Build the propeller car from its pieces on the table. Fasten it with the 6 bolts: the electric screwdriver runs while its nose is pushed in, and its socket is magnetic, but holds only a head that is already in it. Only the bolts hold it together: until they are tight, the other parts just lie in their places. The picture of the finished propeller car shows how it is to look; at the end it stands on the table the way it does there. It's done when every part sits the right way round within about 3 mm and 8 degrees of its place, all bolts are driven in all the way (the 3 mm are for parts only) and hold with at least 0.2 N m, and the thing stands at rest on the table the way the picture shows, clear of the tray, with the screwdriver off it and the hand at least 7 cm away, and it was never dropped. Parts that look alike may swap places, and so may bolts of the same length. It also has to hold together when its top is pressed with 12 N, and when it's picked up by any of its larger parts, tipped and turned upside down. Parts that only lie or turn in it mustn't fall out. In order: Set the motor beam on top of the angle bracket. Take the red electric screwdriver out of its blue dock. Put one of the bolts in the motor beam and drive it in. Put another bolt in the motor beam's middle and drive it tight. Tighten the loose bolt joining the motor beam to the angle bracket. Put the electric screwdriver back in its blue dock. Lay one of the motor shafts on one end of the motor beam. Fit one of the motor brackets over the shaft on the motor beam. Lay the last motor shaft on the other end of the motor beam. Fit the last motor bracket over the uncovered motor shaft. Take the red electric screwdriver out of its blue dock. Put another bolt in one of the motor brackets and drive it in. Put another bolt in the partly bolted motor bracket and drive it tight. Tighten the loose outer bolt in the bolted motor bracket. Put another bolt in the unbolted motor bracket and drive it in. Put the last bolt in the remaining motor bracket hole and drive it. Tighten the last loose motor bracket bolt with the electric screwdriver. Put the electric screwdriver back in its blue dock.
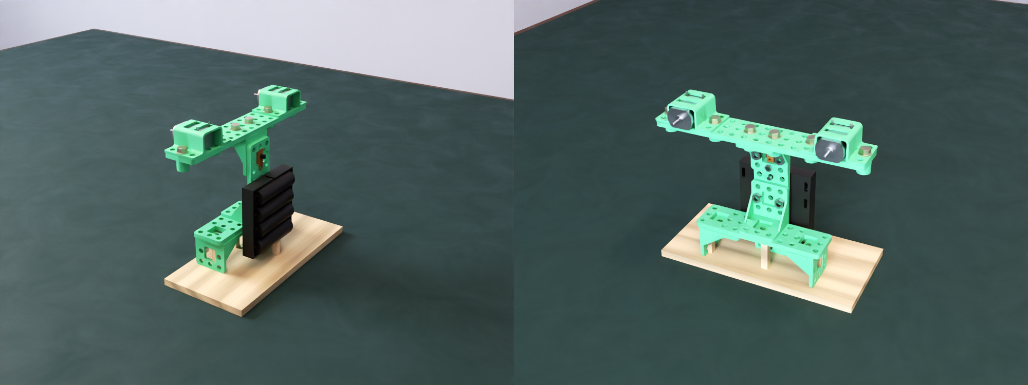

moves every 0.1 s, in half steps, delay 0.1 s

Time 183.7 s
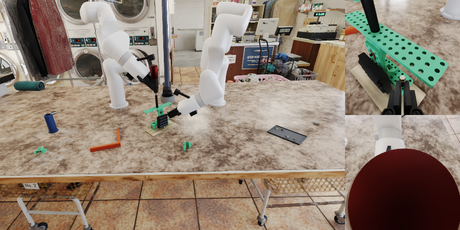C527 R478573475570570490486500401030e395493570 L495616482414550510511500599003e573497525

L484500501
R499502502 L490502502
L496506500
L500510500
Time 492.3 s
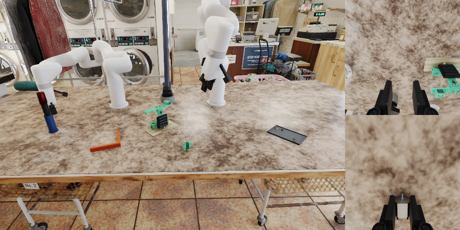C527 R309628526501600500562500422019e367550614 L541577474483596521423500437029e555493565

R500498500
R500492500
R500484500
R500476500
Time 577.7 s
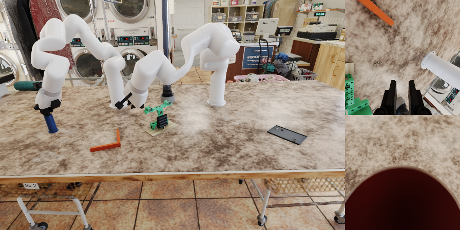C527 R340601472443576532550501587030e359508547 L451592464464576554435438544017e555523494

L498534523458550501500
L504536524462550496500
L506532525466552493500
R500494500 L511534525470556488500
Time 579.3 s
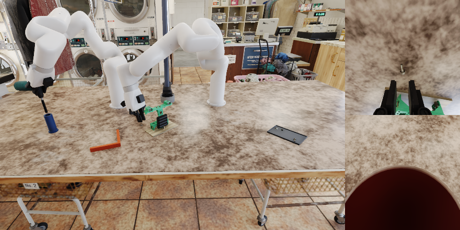C527 R339574472444576532550501587030e365503555 L457621480523596486553500585017e538518507

L502512501
L501504498
L500502500
hold
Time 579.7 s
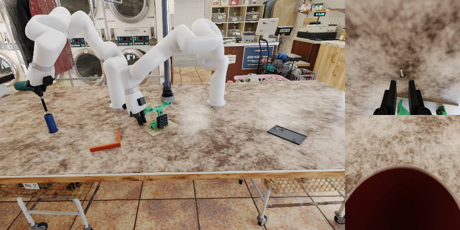C527 R339573472443576532550501587030e366503555 L458624480523596484555500583017e538518507

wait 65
L500502500500496500500
L502504501500492500500
L502508501500486500500
L503510499500480500500
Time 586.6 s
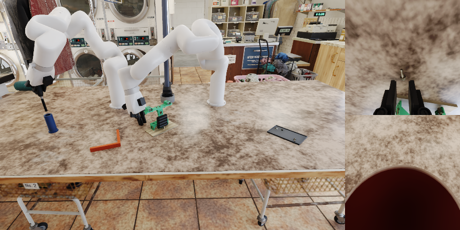C527 R340573472443576532550501587030e366503555 L458625480523596485552500586017e537519507

L503510499500480500500
L503510499500484500500
L499508502500490500500
hold
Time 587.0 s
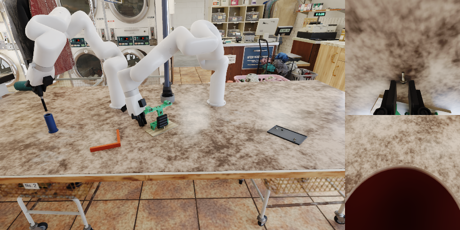C527 R340573472443576532550501587030e366503555 L458627480525596488541501591017e536520506

hold
L500500500500500500490
hold
hold
hold
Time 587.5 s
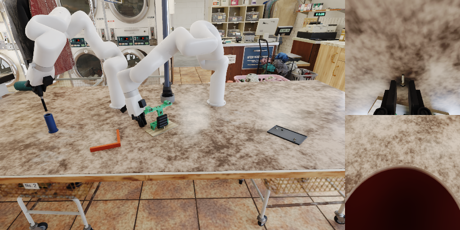C527 R340573472443576532550501587030e366503555 L458627480525596489539500592010e536520506

hold
hold
L500500500500500500497
L499500502
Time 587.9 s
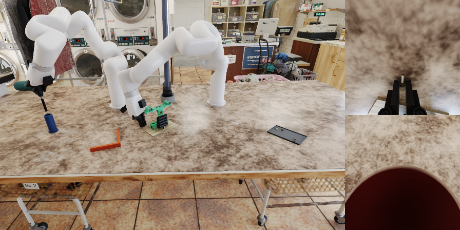C527 R340573472443576532550501587030e366503555 L458627480525596489539500592009e536520506

L496498505
L491496509
L487496514500496500500
L485498518500480500500
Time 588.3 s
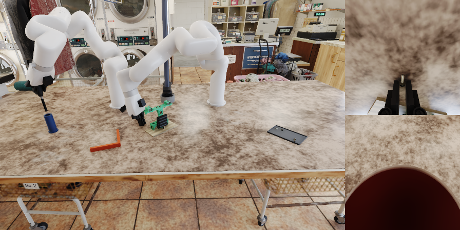C527 R340573472443576532550501587030e366503555 L456627481525596489538501592008e535521507

L486500522500462500500
L486500522500448500500
L486498522500440500500
L486498520500438500500
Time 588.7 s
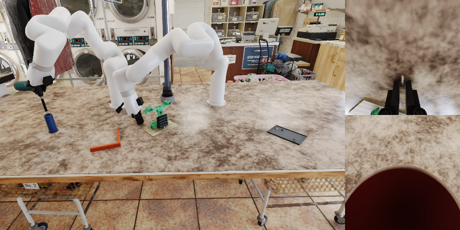C527 R340573472443576532550501587030e366503555 L454627486528596498505501600008e531523508

L486498522500436500500
L489502519502436501500
L489500515502438501500
L491500509500438500500
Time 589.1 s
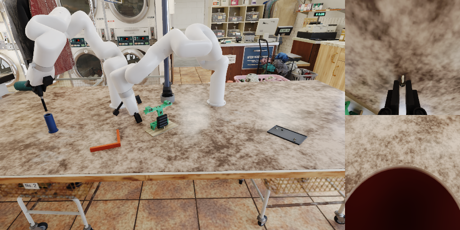C527 R340573472443576532550501587030e366503555 L451626490525596511459500591008e530524508

L491500509500438500500e508500493
L493500510500438500500
L494502508500438500500
L492500507500440500500
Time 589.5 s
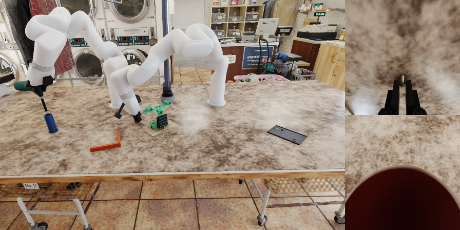C527 R340573472443576532550501587030e366503555 L449627492518596521422501563008e531523507

L492502507502446501500
L497502503502464501500
L497502503500484500505
hold
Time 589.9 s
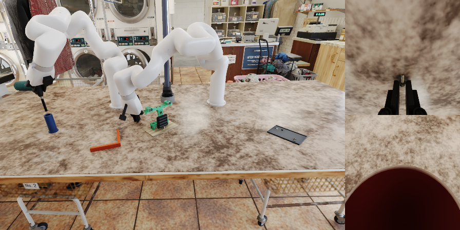C527 R340573472443576532550501587030e366503555 L448627493512596525408501540008e533522507

L500502500500498500500
hold
hold
hold
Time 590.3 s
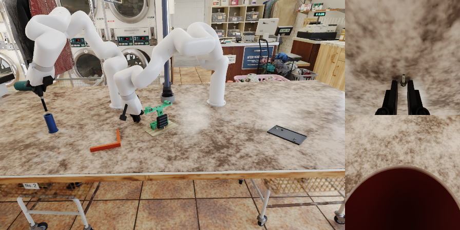C527 R340573472443576532550501587030e366503555 L448627493511596526408501539014e533522507

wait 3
L500496500
L500492500
L500484500499504502500
L501482498499510502503
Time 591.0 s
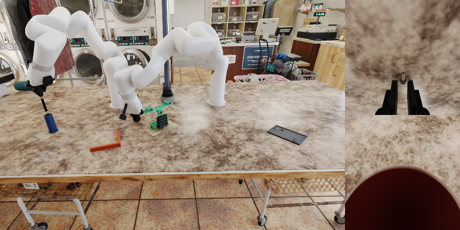C527 R340573472443576532550501587030e366503555 L448626493511596525408500540014e533521508

L499486497498528505500
L500494496496546509500
L500498496495558511500
L499500493495562511503
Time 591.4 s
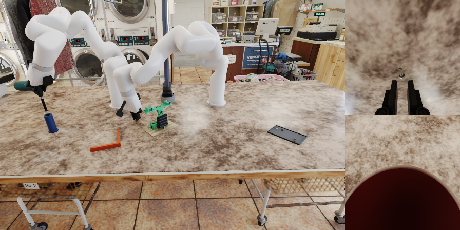C527 R340573472443576532550501587030e366503555 L448624492512597519424497565016e534520508

L497502497495564511496
L498504495495564511500
L500502496495562511500e513500491
L498500495497562512500
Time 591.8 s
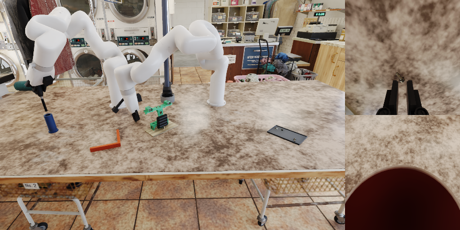C527 R340573472443576532550501587030e366503555 L448624491511599510462495592012e536520507

L497502497497564512500
L497502497494564513500
L498500495494564513500
L498502495495564511500
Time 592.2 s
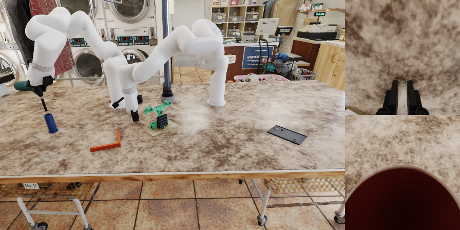C527 R340573472443576532550501587030e366503555 L447624490505600503509497600012e539519506

L498504495496564509500
L496500498498564508500
L498500495500566504500
L498502495501564503500
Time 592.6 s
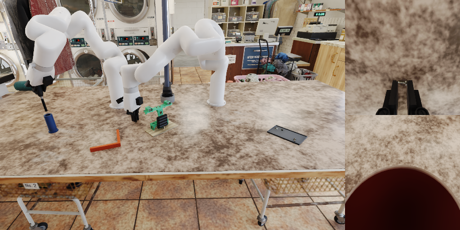C527 R340573472443576532550501587030e366503555 L446624489500600500554500584013e542519503

L497502497500564500500
L497500497500564500500
L499502497500566500500
L500502496500566500500e508516482
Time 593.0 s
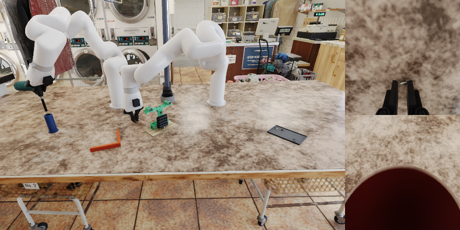C527 R340573472443576532550501587030e366503555 L446625489500600500584500555012e543521501

L497500497500564500500
L498502495500564500500
L497502497500566500500
L500502496500564500500
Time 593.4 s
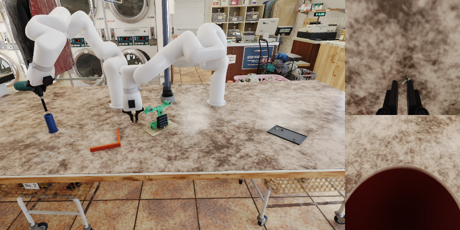C527 R340573472443576532550501587030e366503555 L445625488500600500600500504013e544525497

L497500497500560500500
L497500497500554500500
L497500497500538500500
L501502498500524500500
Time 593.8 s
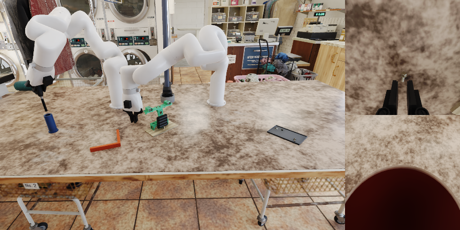C527 R340573472443576532550501587030e366503555 L445625487499600500595501468012e545527496

L500502500500512500500
hold
hold
hold
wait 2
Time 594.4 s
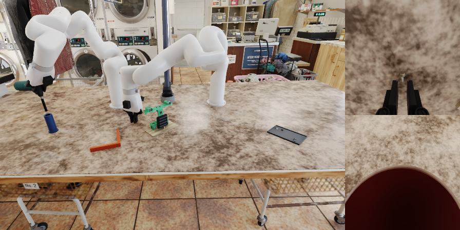C527 R340573472443576532550501587030e366503555 L445626487499600500592500461013e545528495

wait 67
L500502500
L500506500500498500500
L500510500
L500512500500498500500
L499510497500498500500
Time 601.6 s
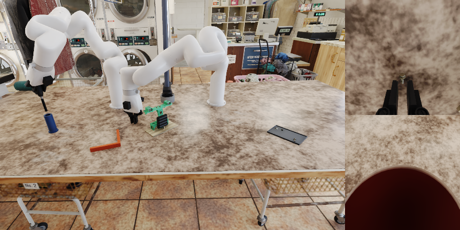C527 R340573472443576532550501587030e366503555 L445627487500600500593500462013e545528495

L500508500500498500500
L500504500
hold
hold
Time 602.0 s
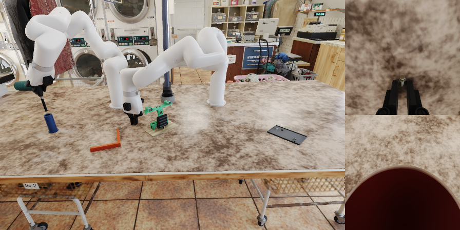C527 R340573472443576532550501587030e366503555 L445628487500600500593500463012e544529495

L500500500500500500488
hold
hold
hold
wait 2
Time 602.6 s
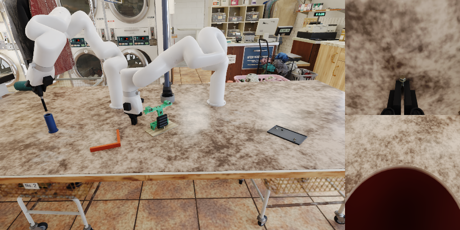C527 R340573472443576532550501587030e366503555 L445628487500600500593500463003e544529495

hold
hold
hold
L500496500
L500490500
